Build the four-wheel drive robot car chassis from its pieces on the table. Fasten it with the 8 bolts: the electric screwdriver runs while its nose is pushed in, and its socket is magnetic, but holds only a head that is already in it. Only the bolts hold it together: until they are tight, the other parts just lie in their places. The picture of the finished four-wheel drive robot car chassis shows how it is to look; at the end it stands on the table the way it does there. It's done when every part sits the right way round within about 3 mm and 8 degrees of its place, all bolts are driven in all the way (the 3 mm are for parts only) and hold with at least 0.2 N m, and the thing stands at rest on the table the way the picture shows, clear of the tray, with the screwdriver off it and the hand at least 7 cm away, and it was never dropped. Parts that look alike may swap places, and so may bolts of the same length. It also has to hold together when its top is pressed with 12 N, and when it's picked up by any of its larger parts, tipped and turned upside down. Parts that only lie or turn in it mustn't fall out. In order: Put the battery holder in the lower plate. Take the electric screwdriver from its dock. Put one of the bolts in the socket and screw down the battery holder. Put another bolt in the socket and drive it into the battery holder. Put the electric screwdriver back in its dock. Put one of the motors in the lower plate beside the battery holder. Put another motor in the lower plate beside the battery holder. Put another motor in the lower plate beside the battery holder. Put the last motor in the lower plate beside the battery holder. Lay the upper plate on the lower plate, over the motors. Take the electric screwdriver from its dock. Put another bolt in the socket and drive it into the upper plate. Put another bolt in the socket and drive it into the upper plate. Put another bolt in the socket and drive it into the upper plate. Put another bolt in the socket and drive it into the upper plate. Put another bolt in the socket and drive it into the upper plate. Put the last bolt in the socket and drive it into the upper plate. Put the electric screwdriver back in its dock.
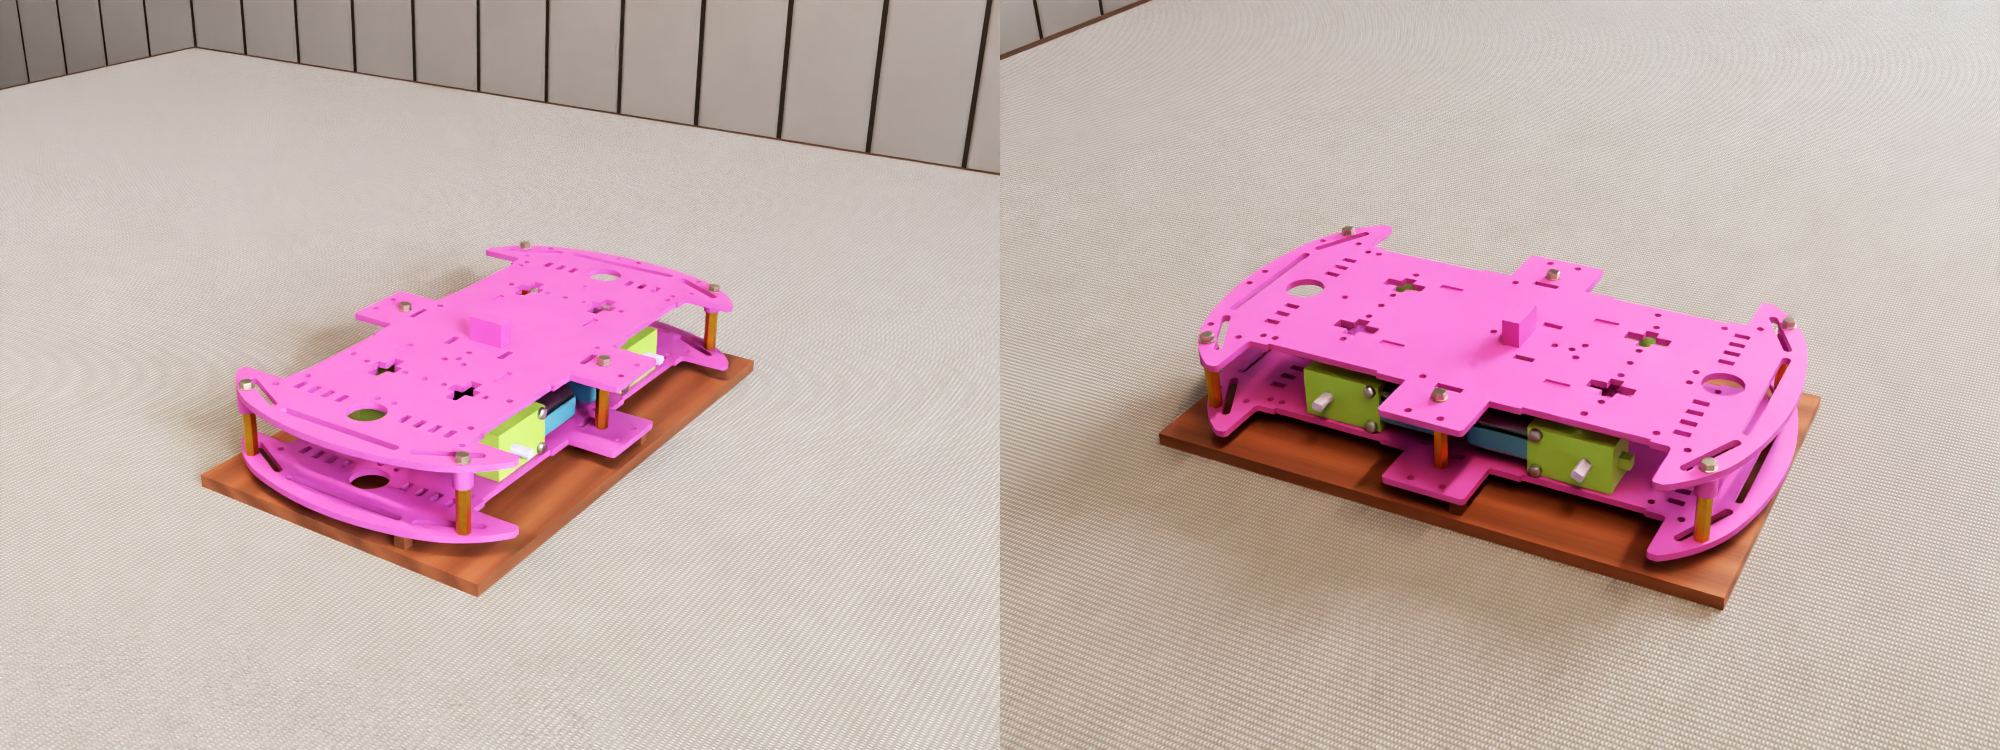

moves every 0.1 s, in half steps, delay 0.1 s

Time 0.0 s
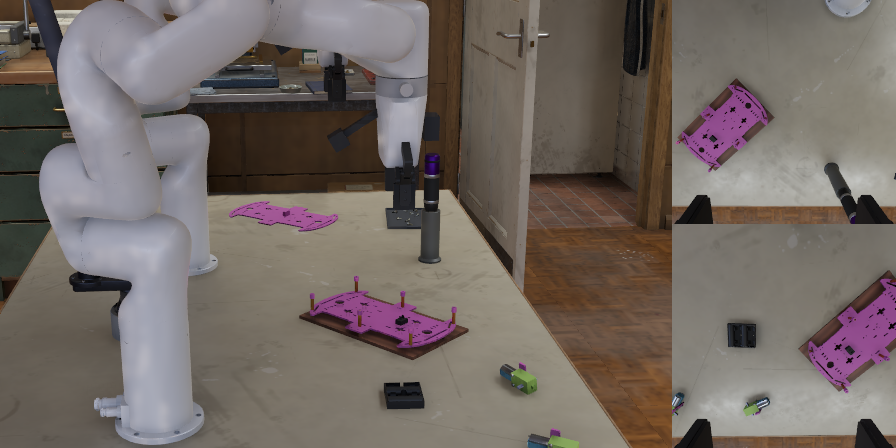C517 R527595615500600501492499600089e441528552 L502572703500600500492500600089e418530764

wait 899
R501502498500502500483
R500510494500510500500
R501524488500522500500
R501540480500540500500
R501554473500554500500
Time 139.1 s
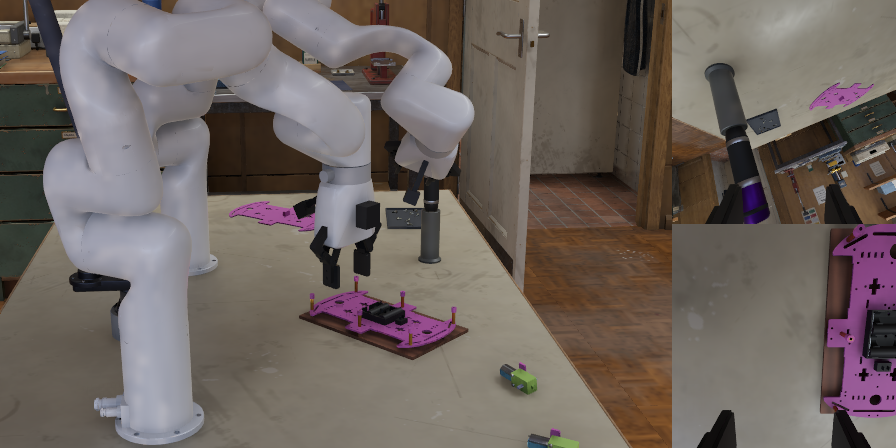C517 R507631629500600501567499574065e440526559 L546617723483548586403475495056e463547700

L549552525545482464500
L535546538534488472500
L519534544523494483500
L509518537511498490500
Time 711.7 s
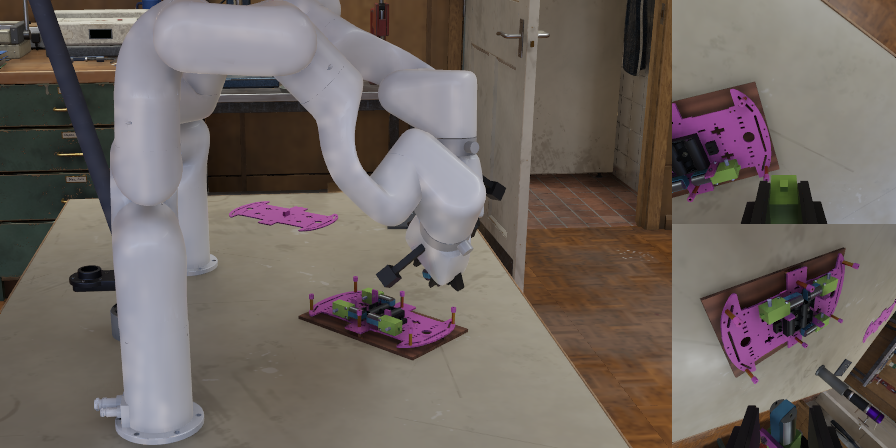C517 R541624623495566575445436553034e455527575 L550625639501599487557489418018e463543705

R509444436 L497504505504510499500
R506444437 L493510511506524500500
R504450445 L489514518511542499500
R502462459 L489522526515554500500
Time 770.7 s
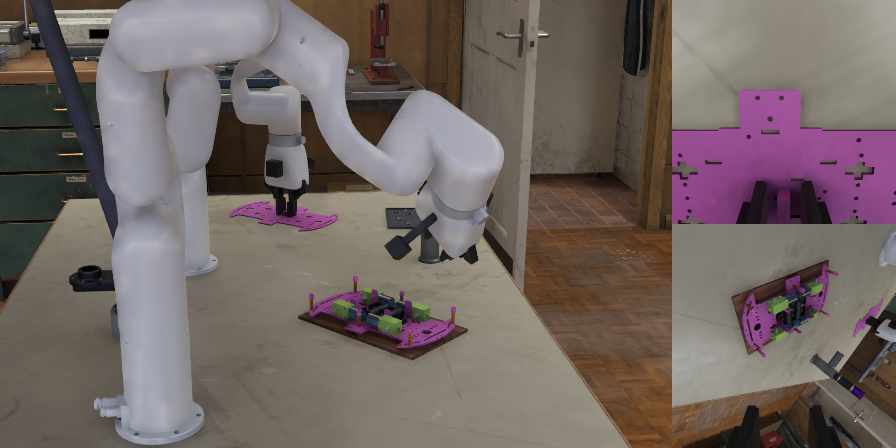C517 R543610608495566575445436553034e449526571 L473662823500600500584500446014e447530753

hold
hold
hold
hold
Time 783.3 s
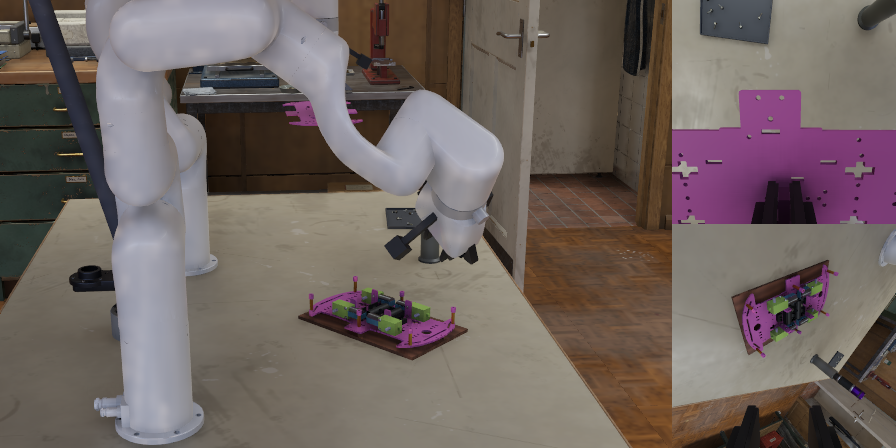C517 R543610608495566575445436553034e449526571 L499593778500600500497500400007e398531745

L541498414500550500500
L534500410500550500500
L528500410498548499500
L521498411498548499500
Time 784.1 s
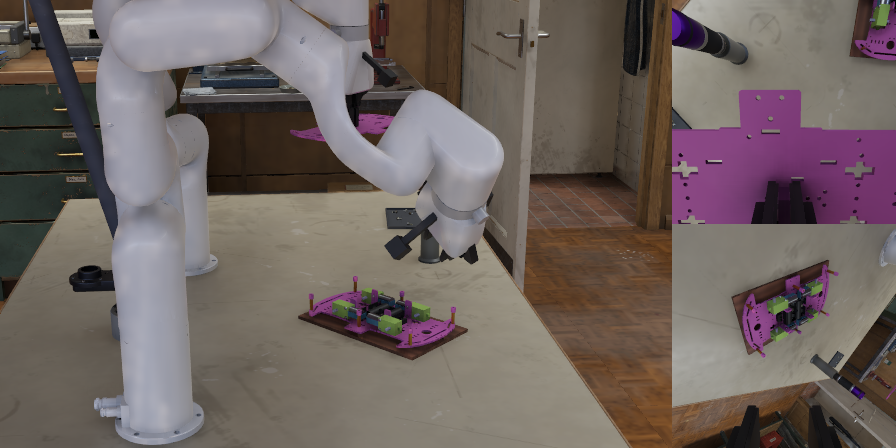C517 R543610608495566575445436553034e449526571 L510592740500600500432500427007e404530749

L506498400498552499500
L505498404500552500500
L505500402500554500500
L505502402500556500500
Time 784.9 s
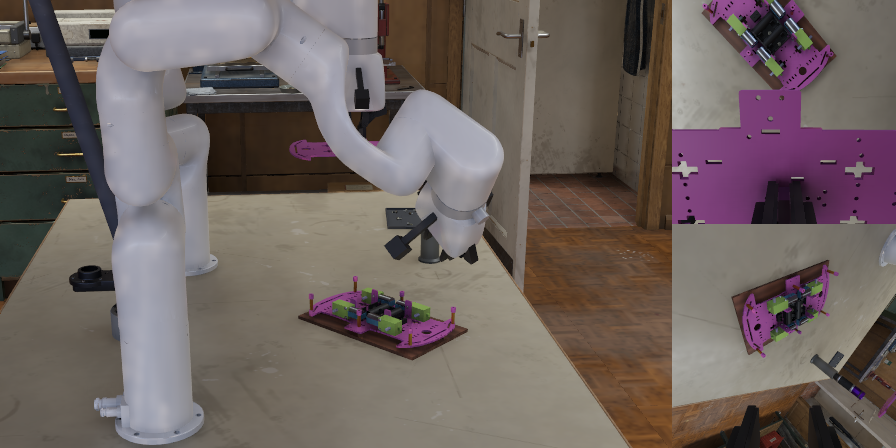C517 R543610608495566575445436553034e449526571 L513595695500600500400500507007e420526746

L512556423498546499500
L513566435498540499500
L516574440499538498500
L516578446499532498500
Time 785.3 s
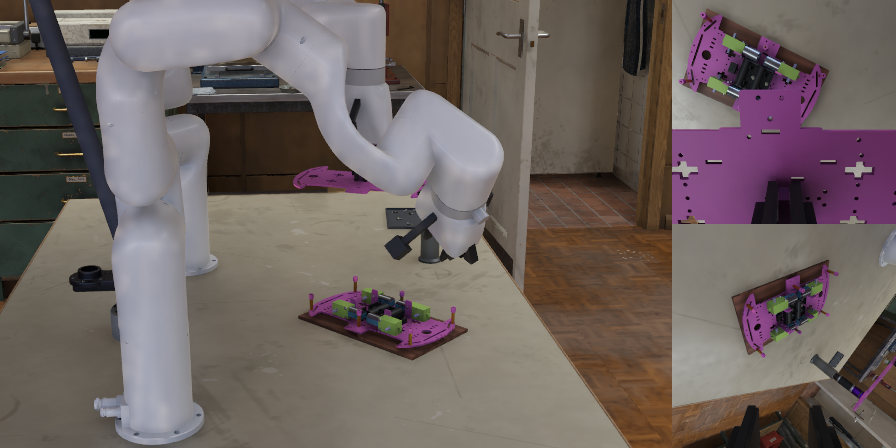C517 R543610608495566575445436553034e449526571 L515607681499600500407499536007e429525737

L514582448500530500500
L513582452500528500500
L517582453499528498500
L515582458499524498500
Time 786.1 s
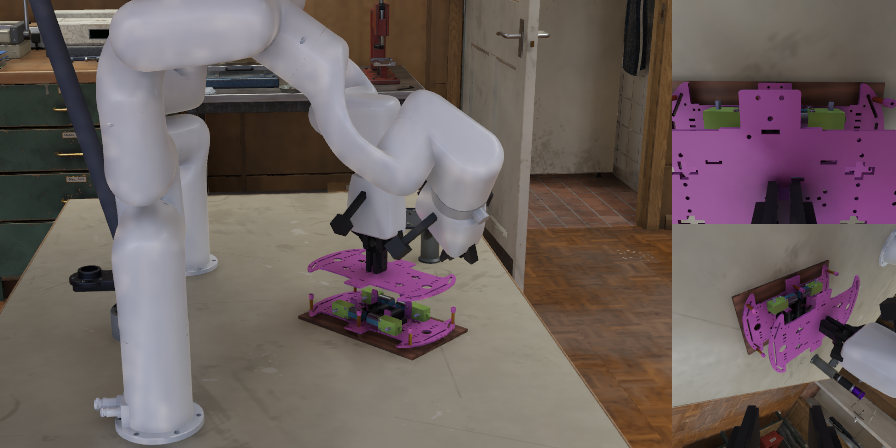C517 R543610608495566575445436553034e449526571 L521642662500600500426500567007e447531718

L499526502
hold
L501504502500500500500
hold
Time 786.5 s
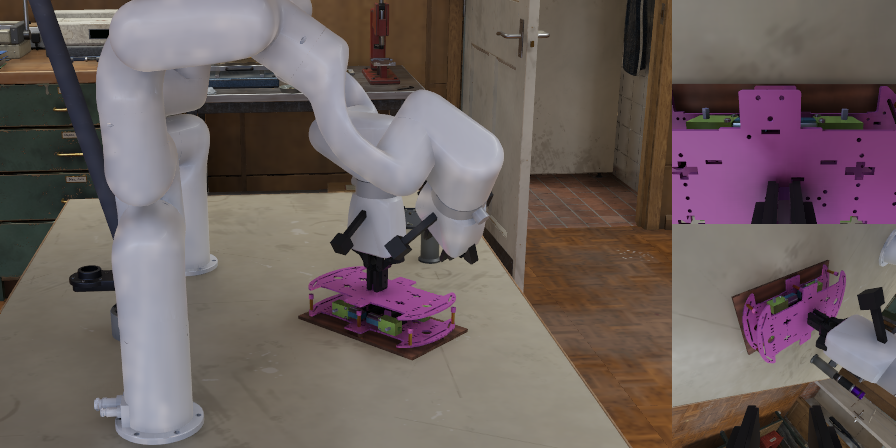C517 R543610608495566575445436553034e449526571 L521647662500600500426500567007e449532717

hold
hold
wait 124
L500504500
L500510500
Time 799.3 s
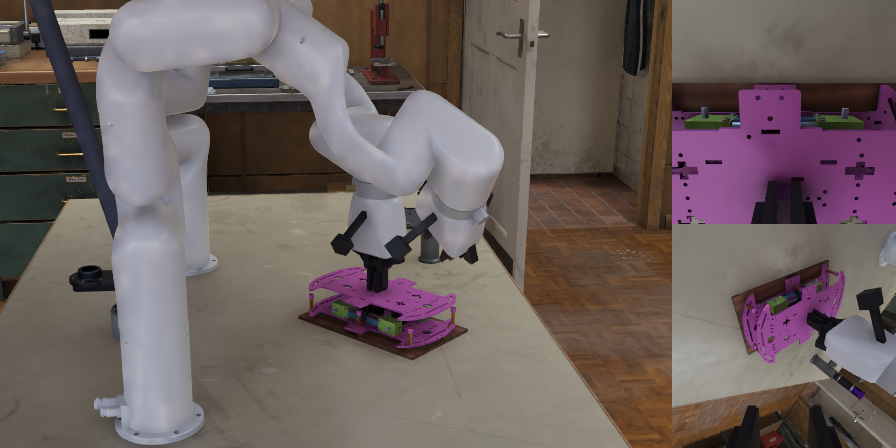C517 R543610608495566575445436553034e449526571 L521647662500600500426500567007e449532717

L498514499
L498512499
L500508500
L501506502500500500514
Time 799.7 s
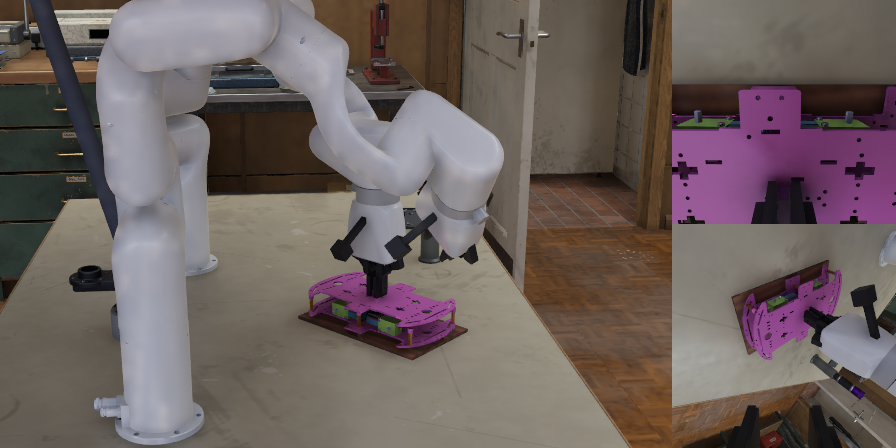C517 R543610608495566575445436553034e449526571 L521650662500600500426500567007e450532716

L500502500500500500505
L500500500
hold
hold
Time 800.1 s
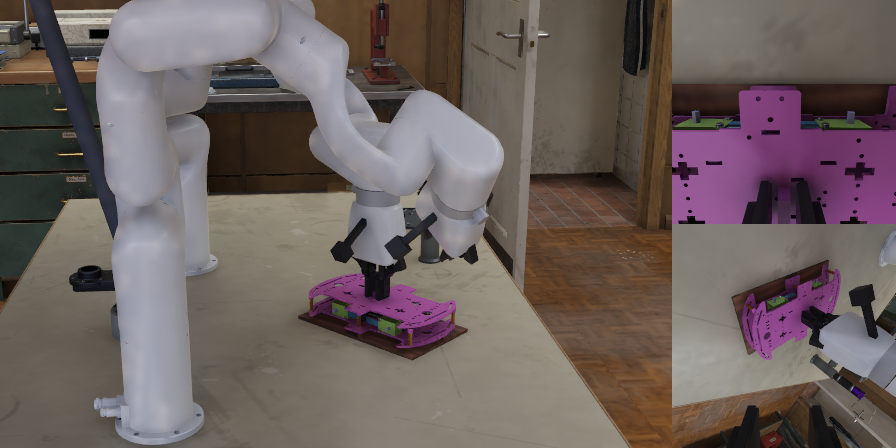C517 R543610608495566575445436553034e449526571 L521650662500600500426500567012e450532716

hold
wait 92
L499504502
L498506501
L496506499
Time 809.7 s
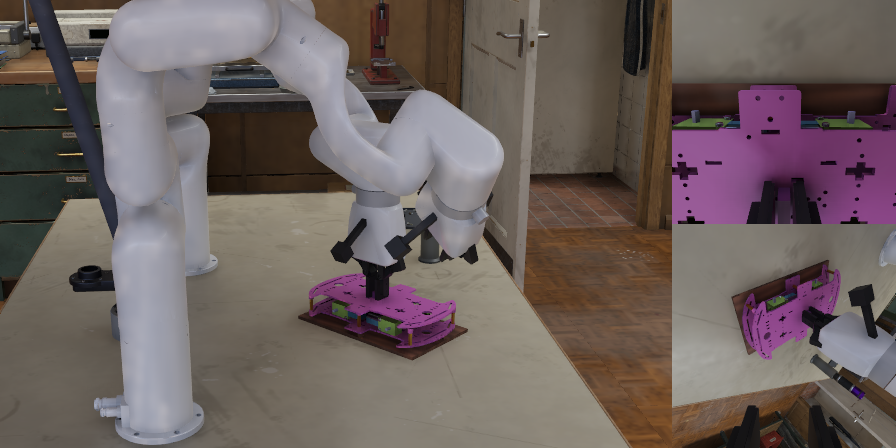C517 R543610608495566575445436553034e449526571 L521651662500600500426501567012e450532716

L494506498
L497508497
L499508496
L504504499
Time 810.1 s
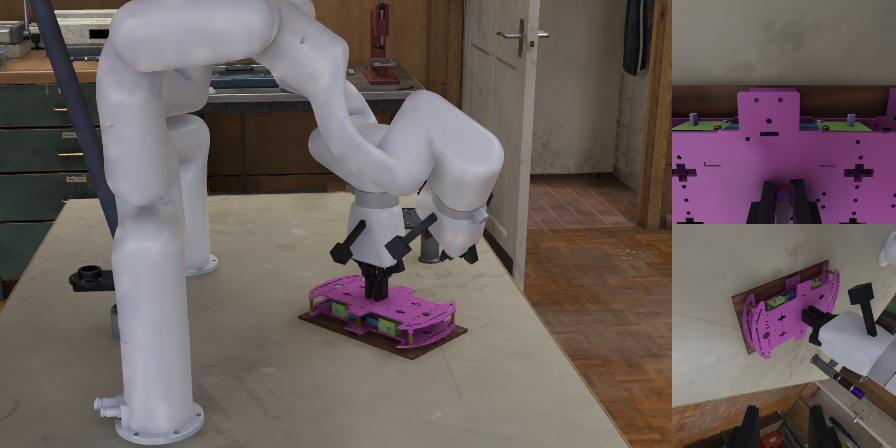C517 R543610608495566575445436553034e449526571 L521651662500600500426500567013e450533716

L504504501
L503504505
L502504509
L500504508
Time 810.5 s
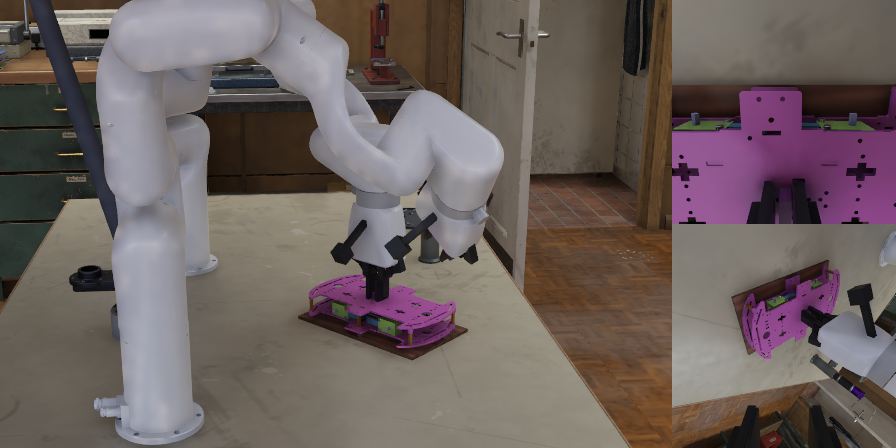C517 R543610608495566575445436553034e449526571 L521651662500600500426500567012e450533716

L497504505
L493504502
L492504500
L495504497
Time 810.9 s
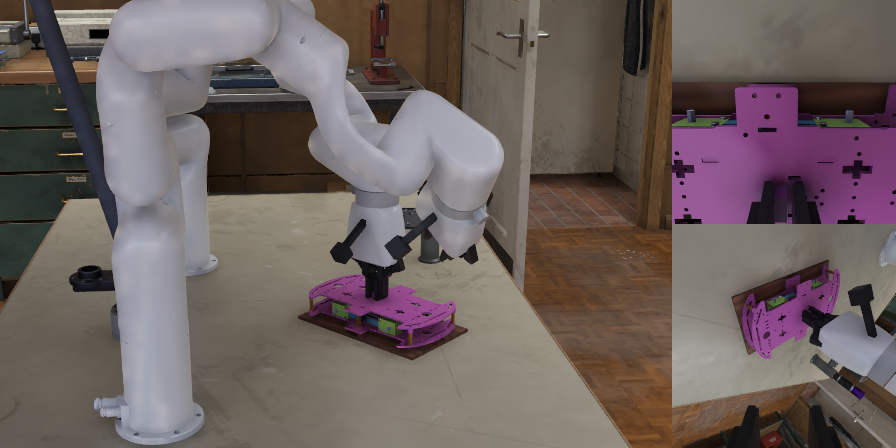C517 R543610608495566575445436553034e449526571 L521651663500600500426501567012e450532716

L498504493
hold
L502502494
L502504499
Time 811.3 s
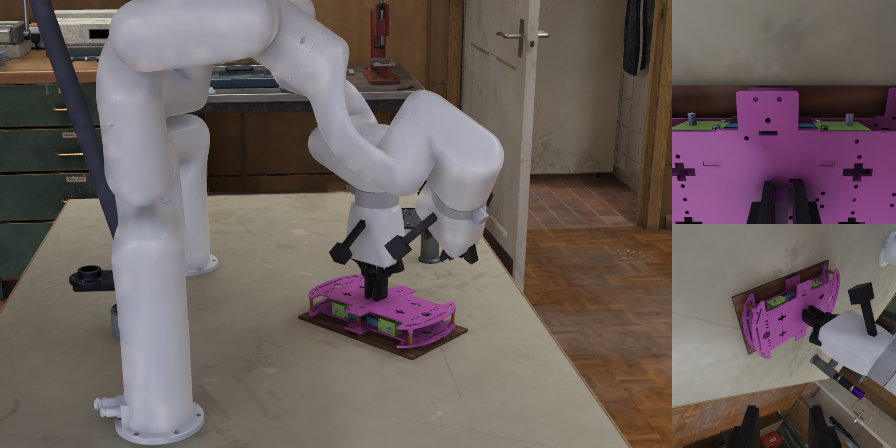C517 R543610608495566575445436553034e449526571 L521651662500600500426500567012e450533716

L501502502
L501500502
L501494502
hold
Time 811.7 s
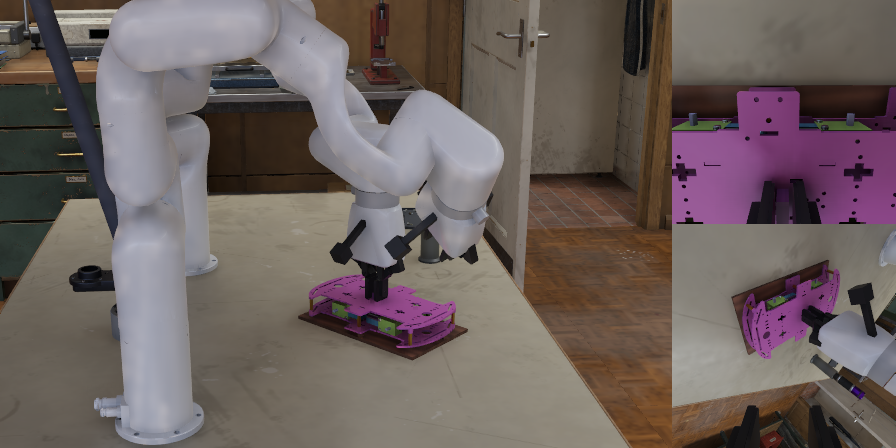C517 R543610608495566575445436553034e449526571 L521651663500600500426500567012e450532716

L502494499
hold
hold
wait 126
L500496500
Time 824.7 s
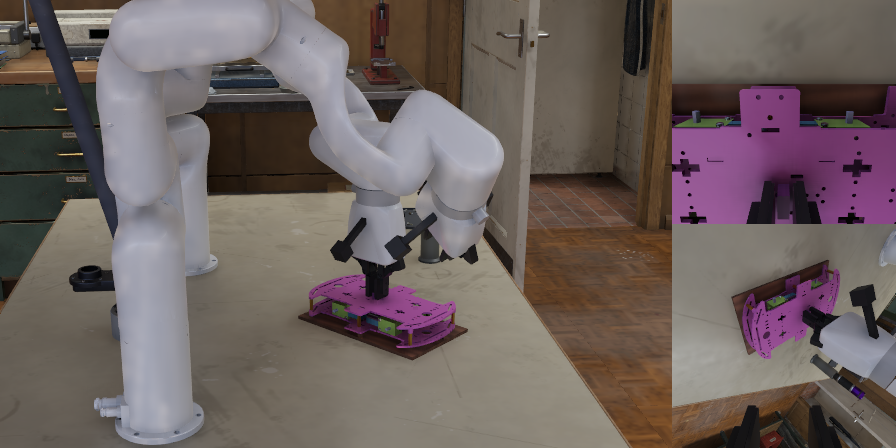C517 R543610608495566575445436553034e449526571 L521650662500600500426500567012e450532716

L500484500
L501466502500500500540
L506446508504496499540
L513434522512490501540
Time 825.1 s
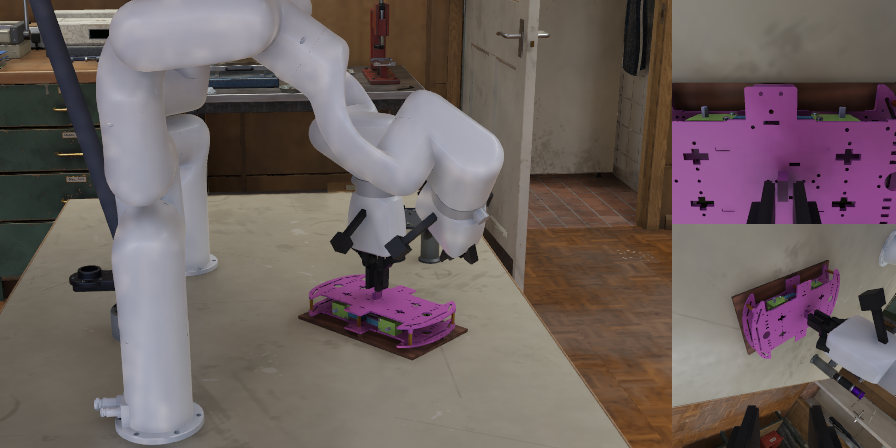C517 R543610608495566575445436553034e449526571 L521643663500600501425500566014e447531719

L524434542524484504540
L535442563536476505534
L538448574543472503500e519514474
L542452577548470500500
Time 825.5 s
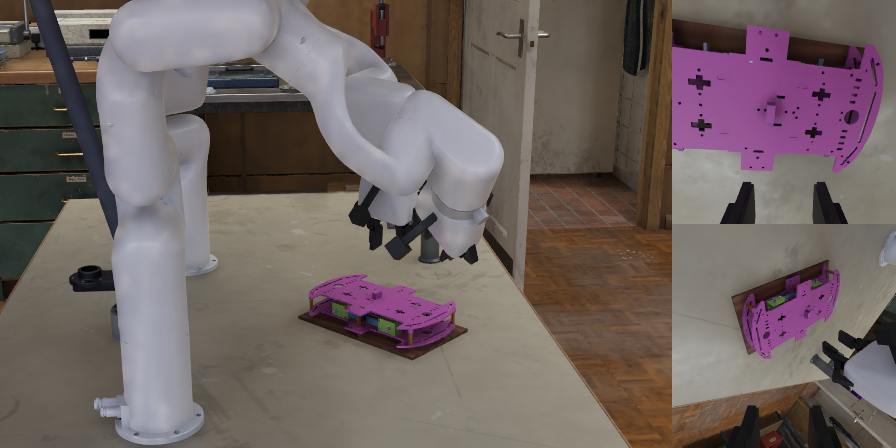C517 R543610608495566575445436553034e449526571 L528630675496597523416485551049e448531718

L542458577550470499500
L541466579551468495500
L544474584554470491500
L544482586554472490500
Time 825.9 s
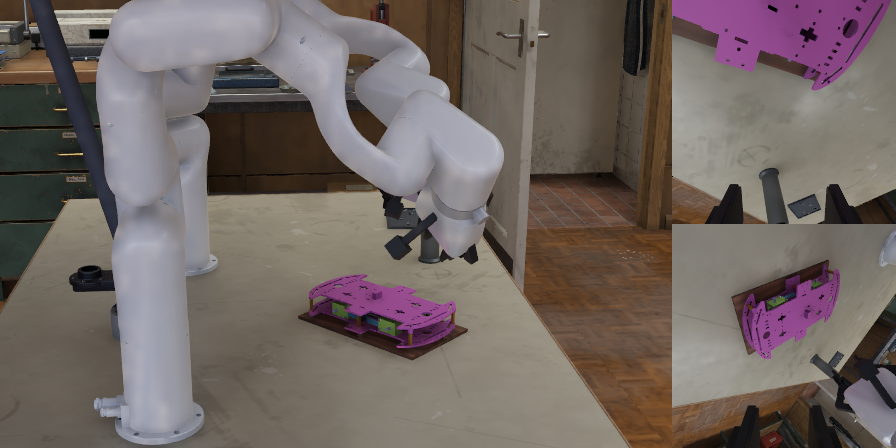C517 R543610608495566575445436553034e449526571 L537622693491583555406474523056e456537710

L543492588557472488500
L545500588558474484500
L543514588558478482500
L544518584557482482500e544574450
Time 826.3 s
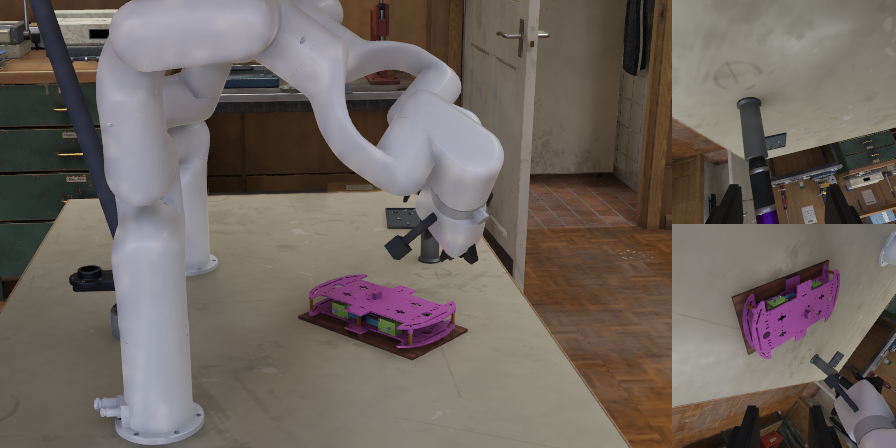C517 R543610608495566575445436553034e449526571 L548622714484552584402484492056e466549700

L542524583555484481500
L535522580546488481500
L522518572532494488500
L508514556518498494500
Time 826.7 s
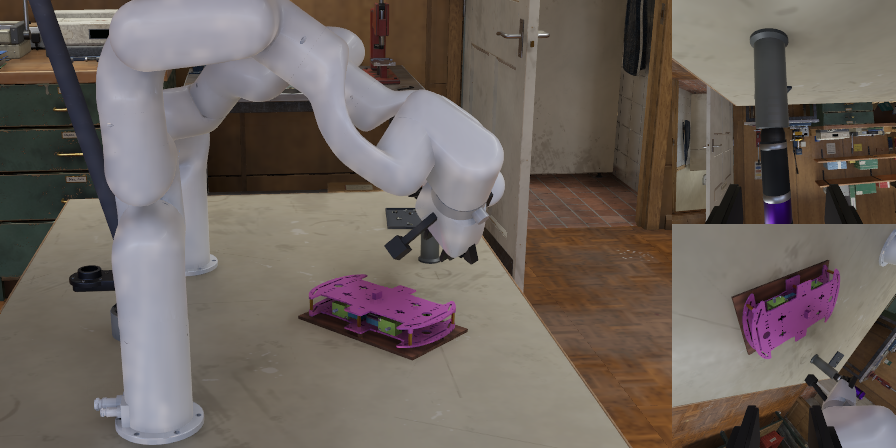C517 R543610608495566575445436553034e449526571 L554626729481529594402498481056e474562694

L499512537507500498500
L498506522
hold
hold
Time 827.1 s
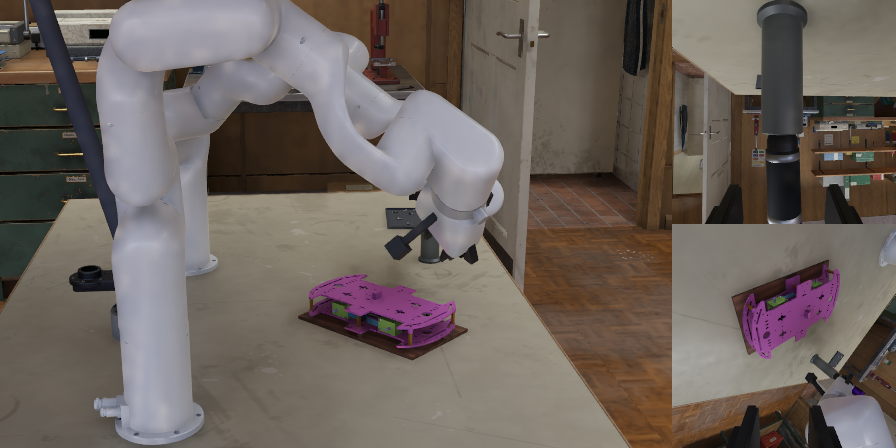C517 R543610608495566575445436553034e449526571 L553628735481526595402500481056e474562695

hold
hold
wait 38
L499500502
L499502510
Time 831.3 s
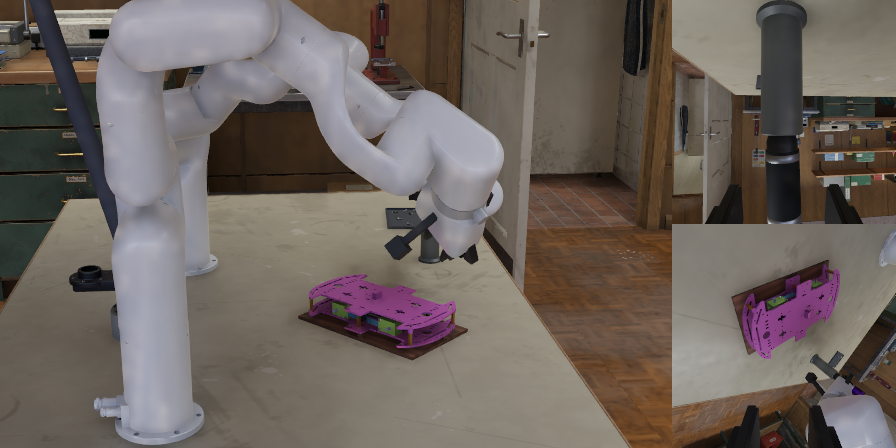C517 R543610608495566575445436553034e449526571 L553628735482526595402500481056e474561695

L497506520499500498500
L492508537
L490510547499500498500
L492510546499500498500
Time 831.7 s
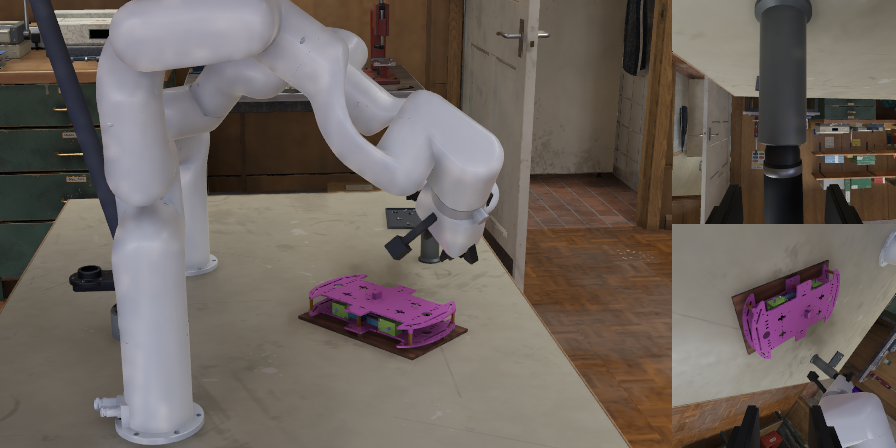C517 R543610608495566575445436553034e449526571 L552630742482527594402501481056e473558697

L493508533
L494506523
L497504518
hold
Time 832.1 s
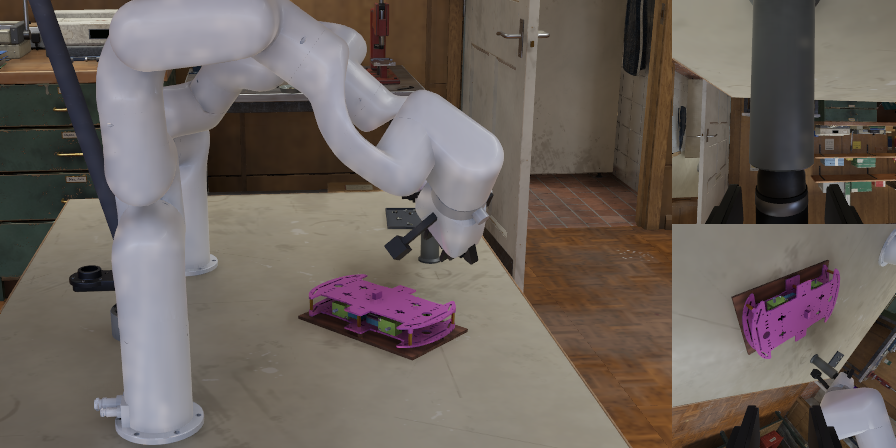C517 R543610608495566575445436553034e449526571 L551631748482528594402502481056e473556699

L499500504
hold
L500500500500500500463
hold
hold
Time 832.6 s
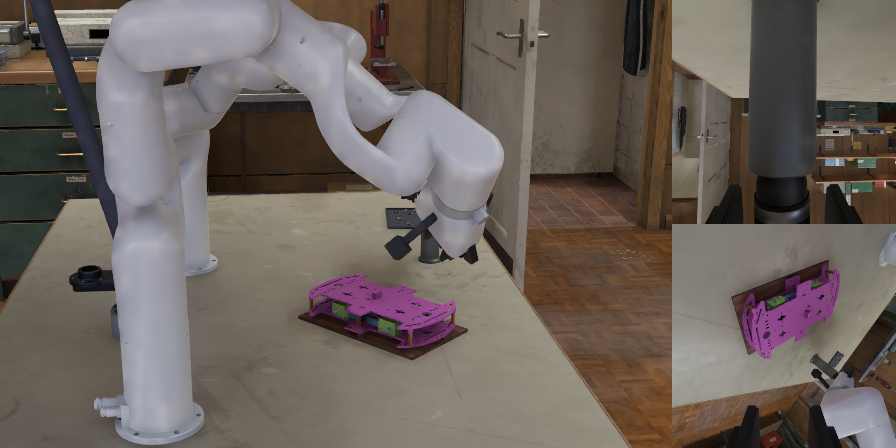C517 R543610608495566575445436553034e449526571 L551631748482528594402502481056e473556699

hold
hold
hold
hold
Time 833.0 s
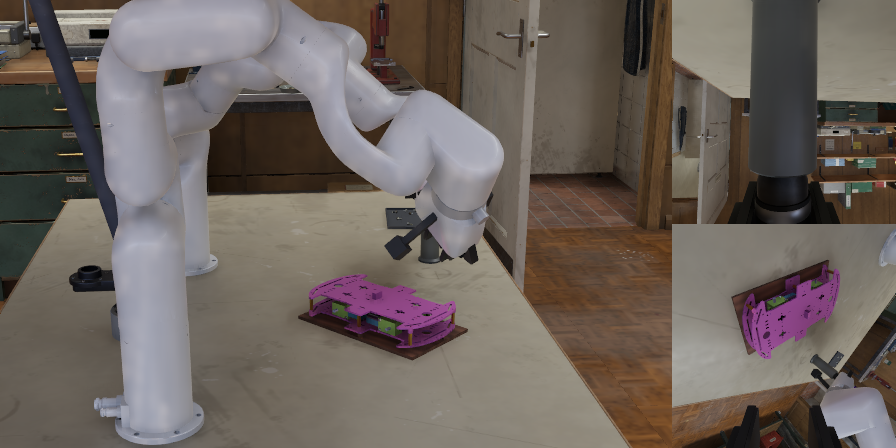C517 R543610608495566575445436553034e449526571 L551631748482528594402502481031e473556699

hold
hold
hold
hold
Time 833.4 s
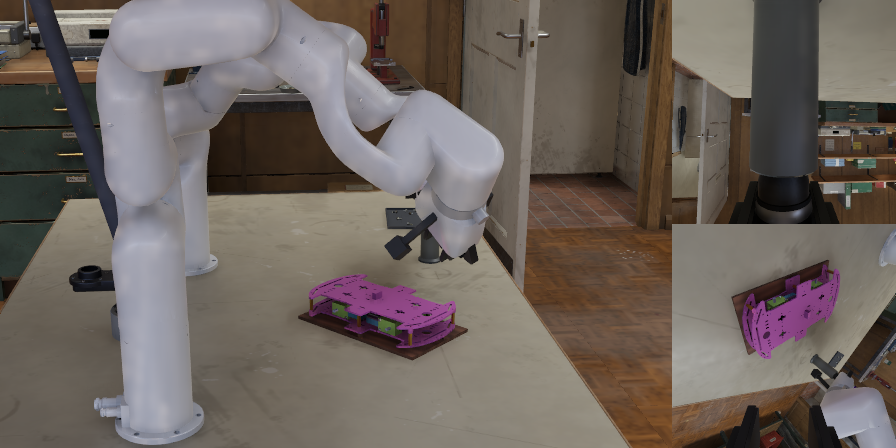C517 R543610608495566575445436553034e449526571 L551631748482528594402502481031e473556699

hold
hold
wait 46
R499498502499498498522 L498496499
R498494508498494491500 L499486498
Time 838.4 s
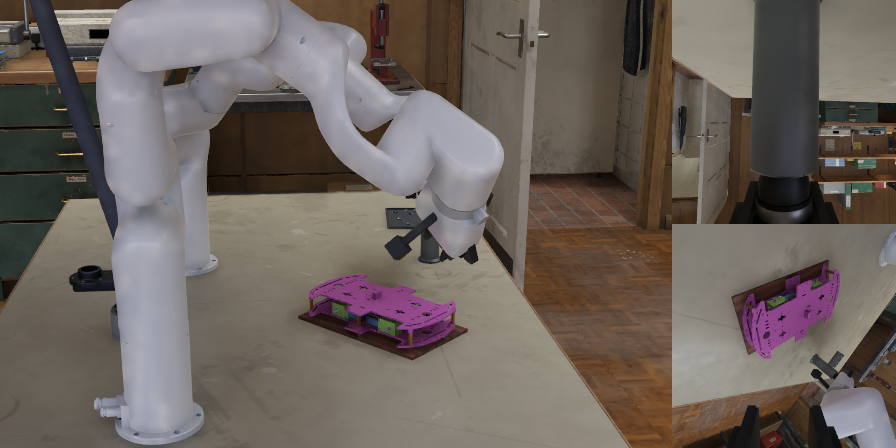C517 R543610608495567574444436553035e448526571 L551631748482528594402502481031e473556699

R493486517496486484500 L499466498
R488474528493474471500 L501438498
R486464538490462460500 L504420501
R485462542488456460500 L502414501
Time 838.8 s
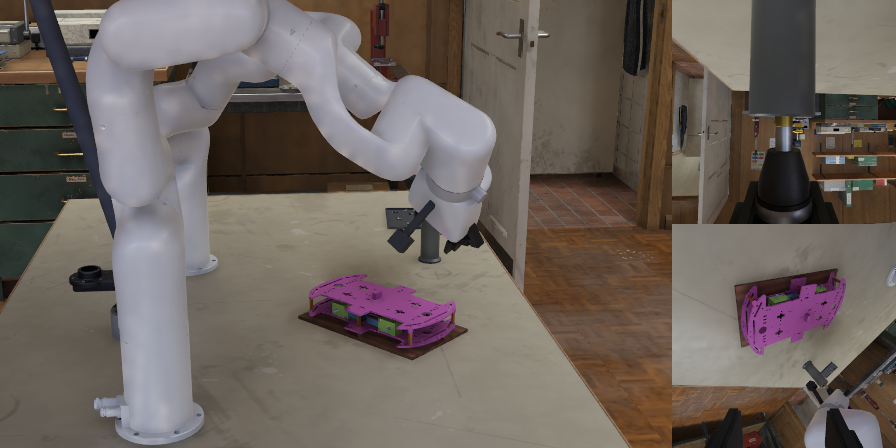C517 R540605614495571570423453543056e442525571 L551619748482528594402502481031e470551702

R484458545488454458500 L501414498e475474508
R484458545488452458500 L501420498
R482458545486450459500 L499428498501498498500
R482460545487450462500 L494434492495490495500
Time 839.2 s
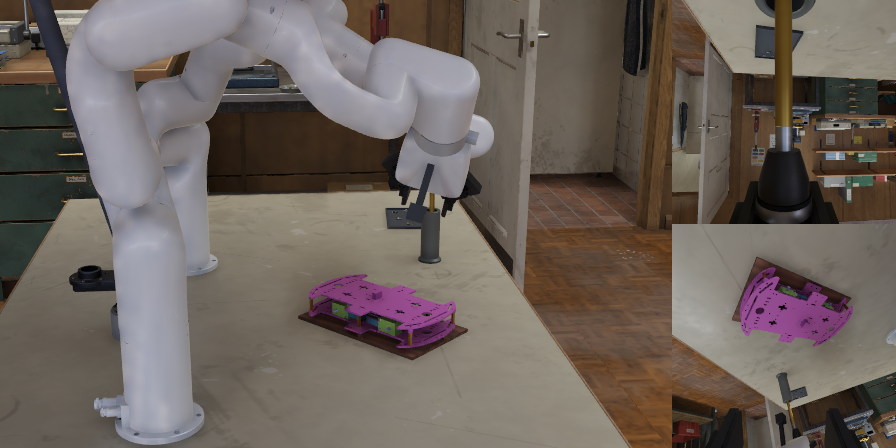C517 R537596623495579561402484514056e436525571 L551602748482528594402502481031e465546704

R483456547487448462500 L488444476490480491500
R484462545486448465500 L477474461481464485500
R483464547486446465500 L470506449478452482500
R484468545488442468500 L470518442476444479500
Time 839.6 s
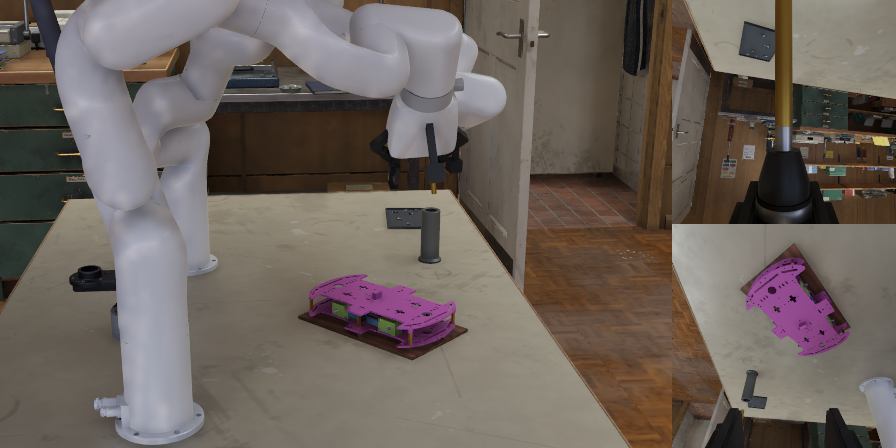C517 R532586635496587549406514467056e434525571 L545596738461545580412510453031e468548704

R484472543487444470500 L472522441478442482500
R482476545487444472500 L472520443479440484500
R480478546486444474500 L470520442481440487500
R484482545486442476500 L470520442482438489500
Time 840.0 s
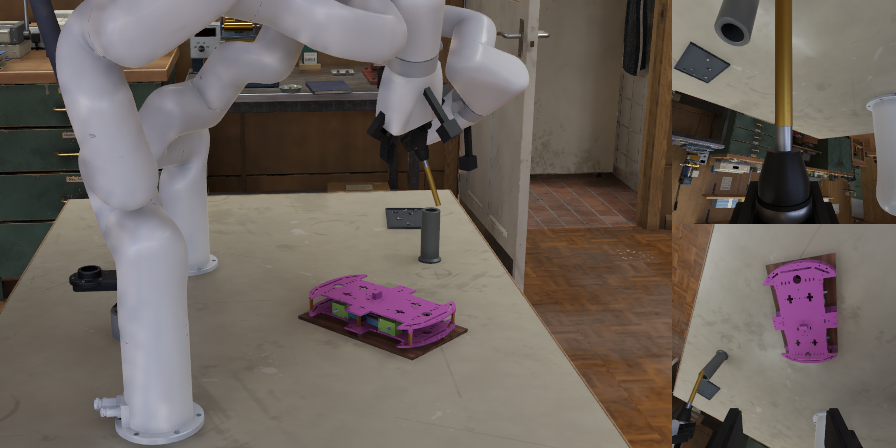C517 R529581644496592540429526434056e435525572 L540600727441560555438510422031e477555707

R483482549488440476500 L470520442484436492500
R484486545487442478500 L470520440485438496500
R483486547487440478500 L471518439484436498500
R482492545485438479500 L468516440485436500500e487476517
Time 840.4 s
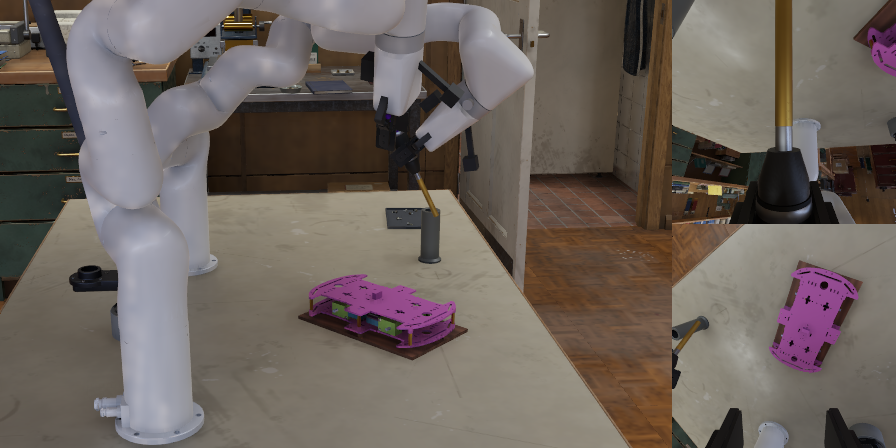C517 R524578655497596527478526406056e440525575 L532604712427567512485501401031e480555712

R482496543486438482500 L470514442484434504500
R480496544485438486500 L473514439486436507500
R482498543485440488500 L472514443487436511500
R481498549484438490500 L471514439486436513500
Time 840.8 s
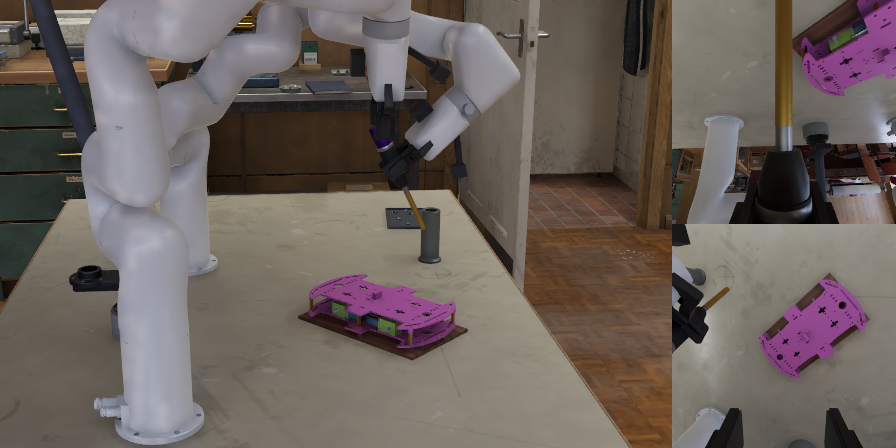C517 R521577664498599516521516404056e446526580 L526607701426562475527493404031e474548715

R485498548486438492500 L474514443485438517500
R486496546486438492500 L474514443484440521500e459466508
R487500542485442494500 L474514441484440523500
R488516536488454497500 L476514442483444525500
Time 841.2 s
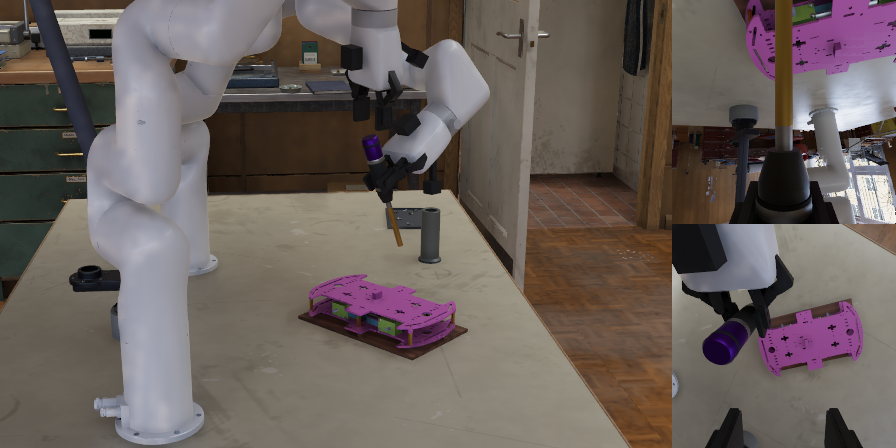C517 R517576674500600505563504423056e454528588 L521610688437547438567491426031e466540717

R491530527492466500500 L479514447483448525500
R495528511496484499500 L482512452486456523500
R498520501 L485508463489466520500
R500510500500500500500 L488506476490476514500
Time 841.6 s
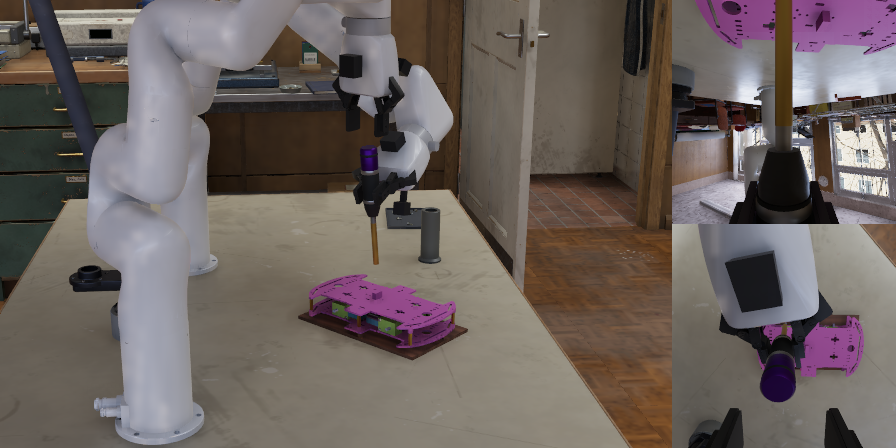C517 R516583677500600500575500434056e456529590 L516613677456529415589499454031e459535719

R501502498500500500500 L491504485494486509500
L496502493
R500500500 L499500496499498502500
hold
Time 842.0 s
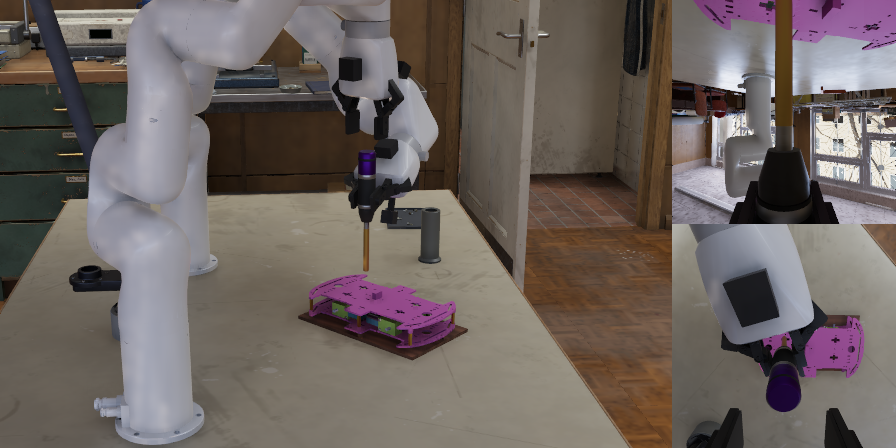C517 R516583677500600500575500434056e456529590 L516613676459526412591500458031e458534720

L500500500
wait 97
R500502500
R500512500
R500524500
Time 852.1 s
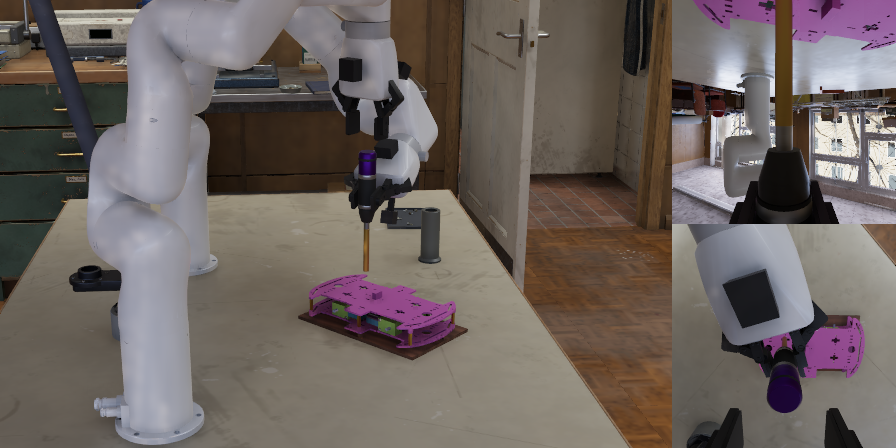C517 R516584677500600500575500434056e456529590 L516613676459526412591500458031e458534720

R502540501
R502550501498500501500
R502556501
R499550502
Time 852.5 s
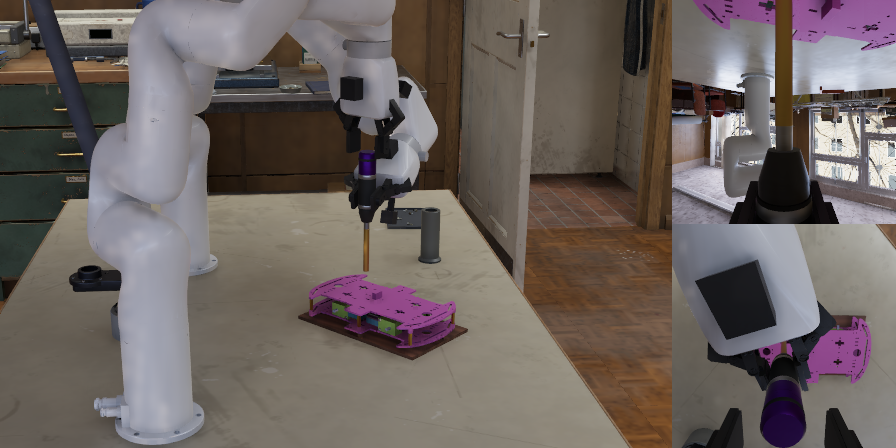C517 R517595678499600499575500434056e457529591 L516613676459526412591500458031e458534720

R499540502
R498532499
R500522500
R500512500
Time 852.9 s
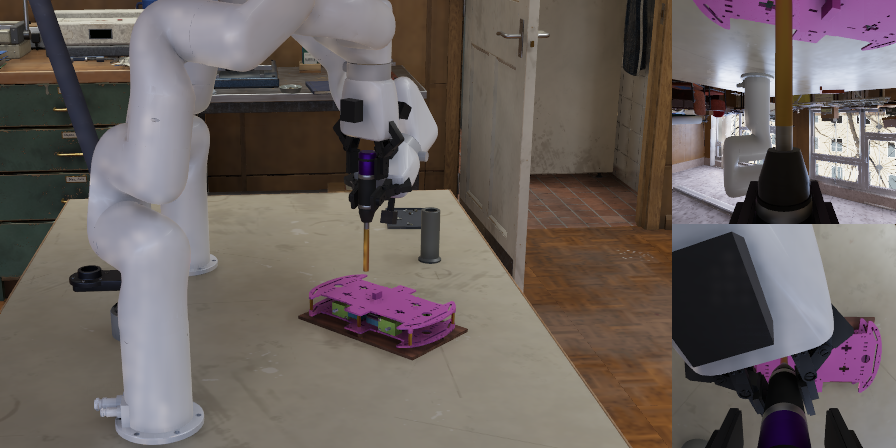C517 R516601678499600499575500434056e457529591 L516613676459526412591500458031e458534720

R500506500
hold
hold
R499498502500500500463
hold
